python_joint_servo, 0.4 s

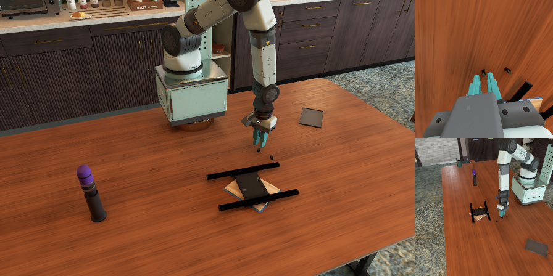R joints -23 50 12 125 -61 10 -28, 309 173 806, 0 0 -100, 87 49 0, 18. Camera 1099 -329 1505, -76 28 -59, 35 94 -1
arm.servo_j([-0.401, 0.879, 0.206, 2.186, -1.067, 0.181, -0.492])
arm.gripper.move(0.018)

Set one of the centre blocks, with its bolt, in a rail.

arm.servo_j([-0.481, 0.942, 0.114, 2.157, -1.108, 0.104, -0.456])
